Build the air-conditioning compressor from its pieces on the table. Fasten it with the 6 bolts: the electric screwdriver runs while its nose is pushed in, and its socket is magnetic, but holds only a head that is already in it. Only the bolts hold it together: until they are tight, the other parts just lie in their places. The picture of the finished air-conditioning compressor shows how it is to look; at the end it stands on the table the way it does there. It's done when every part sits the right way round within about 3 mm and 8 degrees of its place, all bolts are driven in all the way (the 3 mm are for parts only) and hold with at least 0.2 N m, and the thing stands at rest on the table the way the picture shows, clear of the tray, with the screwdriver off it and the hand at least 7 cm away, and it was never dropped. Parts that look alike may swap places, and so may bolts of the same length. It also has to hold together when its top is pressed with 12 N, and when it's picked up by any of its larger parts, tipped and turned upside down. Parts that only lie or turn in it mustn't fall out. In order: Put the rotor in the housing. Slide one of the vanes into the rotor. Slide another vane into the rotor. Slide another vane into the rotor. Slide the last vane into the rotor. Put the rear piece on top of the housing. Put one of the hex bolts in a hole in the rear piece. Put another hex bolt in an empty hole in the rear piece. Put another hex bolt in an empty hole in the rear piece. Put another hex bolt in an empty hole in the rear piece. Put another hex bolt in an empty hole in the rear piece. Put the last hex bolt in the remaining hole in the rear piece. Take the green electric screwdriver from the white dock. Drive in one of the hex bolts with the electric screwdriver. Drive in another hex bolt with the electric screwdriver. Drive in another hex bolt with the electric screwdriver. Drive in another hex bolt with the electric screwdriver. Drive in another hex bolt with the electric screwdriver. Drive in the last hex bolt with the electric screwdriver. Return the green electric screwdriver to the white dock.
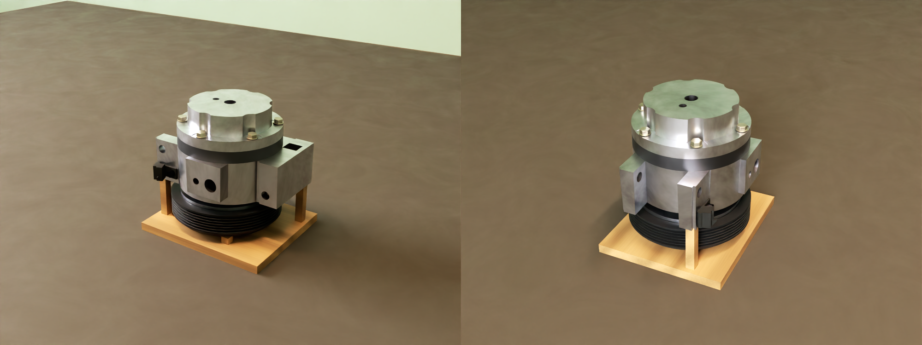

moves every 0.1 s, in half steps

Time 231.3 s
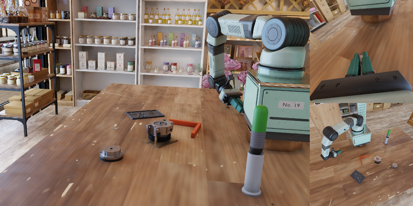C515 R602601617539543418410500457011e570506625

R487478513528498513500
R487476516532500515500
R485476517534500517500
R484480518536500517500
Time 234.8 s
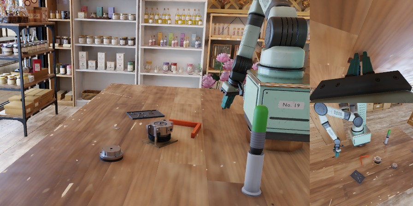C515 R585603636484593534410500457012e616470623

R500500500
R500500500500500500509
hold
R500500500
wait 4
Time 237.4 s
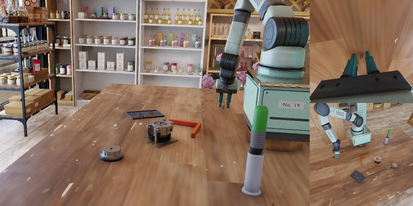C515 R584602637504596529401500514026e600466621

R500498503494538502500
R498498504494538502500
R501498504494538502500
R501498504496536501500e477496493
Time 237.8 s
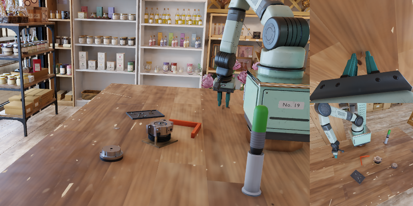C515 R584601638510597522409500541026e594465619

R502498503494538502500
R502500503495538504500
R502500503495538504500
R504500502495538504500e500500500
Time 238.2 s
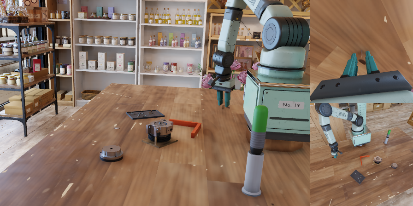C515 R584601639513598516422500562026e590464618

R504498502495538504500
R504498499495538504500
R503500500497536505500
R503500500498530504500
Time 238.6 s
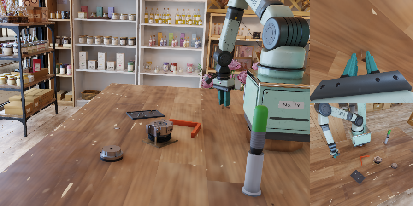C515 R585601639514599508445501583026e594464619

R503500500497524502500
R501500502498516501500
R503500500500510503500
R500500500
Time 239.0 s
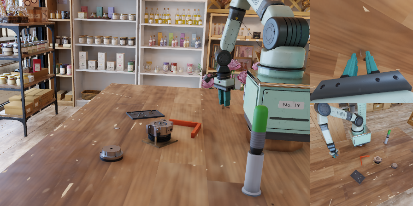C515 R586601639513599506456501590026e597465620

R500500500500502500500
hold
hold
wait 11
R500500500500498500486
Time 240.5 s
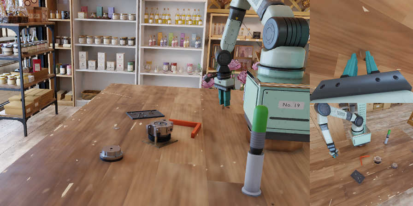C515 R586601639513599506457501590026e597465620

R501502502500496500500
R501502502500494500500
R500502500
hold
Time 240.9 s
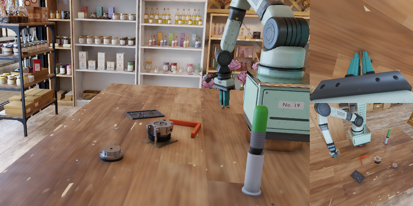C515 R586601639513599506454501589012e597465620

hold
R500500500500500500488
hold
hold
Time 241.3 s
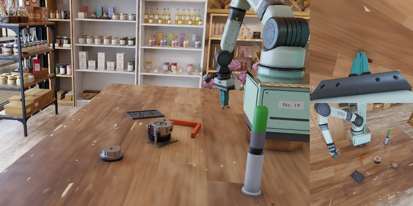C515 R586601639513599506454501589001e597465620

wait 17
R500498500
R496484498
R488470491
R469468476
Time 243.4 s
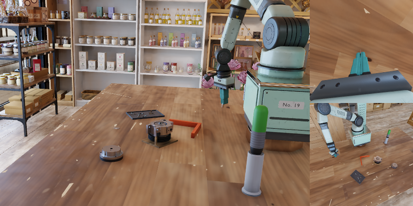C515 R585599639513599506454500589001e597463619

R448472460500498497500
R431472445502496496500
R425470437502496496500
R419470429500496497500
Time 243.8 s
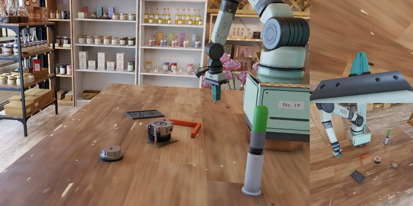C515 R571592628515599508452500588001e586457612

R419472426500496497500
R423474421500496497500
R424476417500494497500
R427480417502492499500
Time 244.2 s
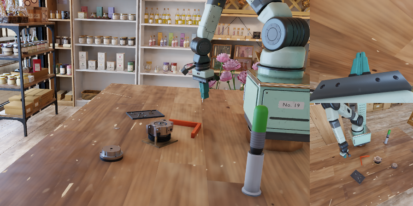C515 R555586611516598509449501586001e574452603

R429484416502492499500
R430488415502492499500
R436492415500492497500
R437494410499490498500
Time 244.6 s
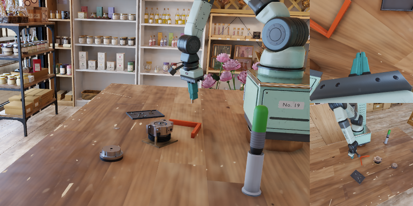C515 R540583593517598511444500583001e562451593

R437496404500490500500
R439496400503490500500
R441496402503490500500
R443492405504488502500
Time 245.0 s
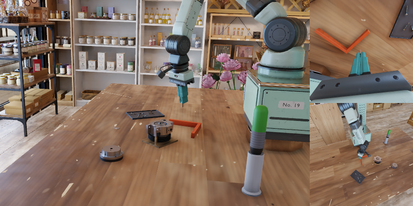C515 R527582573517598514438499578001e551452582

R445490408505488503500
R450490404508486507500
R455492398509486508500
R464492399509486508500
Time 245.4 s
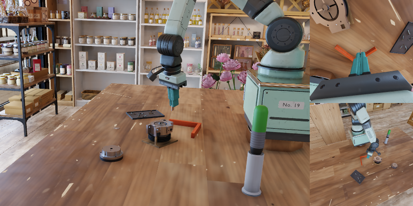C515 R517580553511597521431493572001e542453568

R464494399509486508500
R468496411509488508500
R469502425508490507500
R481514456504494505500
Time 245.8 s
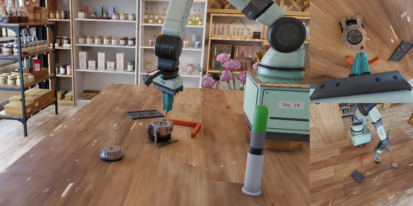C515 R511580535504596527426485565001e537455552

R493524485501496502500
R499520498
hold
hold
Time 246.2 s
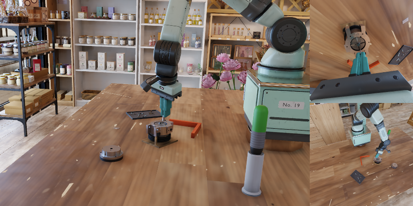C515 R509583532502596528424483563001e534458550

hold
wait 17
R499502496500502500500
R498506494
R499508496
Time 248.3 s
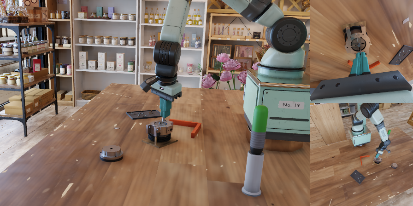C515 R509584531503596528425483564001e534459549

R500506497
R499506498
hold
R500500500
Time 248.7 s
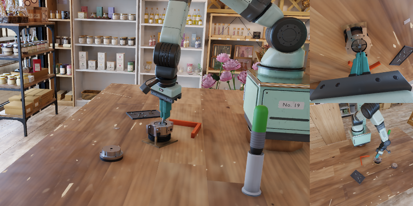C515 R509585531503596528425483564001e533459549

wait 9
R502500499
hold
R502500499
R500502500496502495500
